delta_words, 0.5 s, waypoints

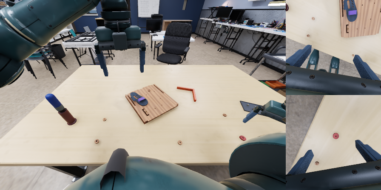R 515 376 207, 0 100 1, -71 0 70, 110. L -63 153 299, 0 100 0, 98 0 21, 110. Base. Head -12 42. Camera 490, 0 67 75, 100 0 0

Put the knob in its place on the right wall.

R down 50 tipaway 0 close 63 L left 35 down 56 near 23 tipaway 3 ccw 8 tipleft 5 close 63 B500500500
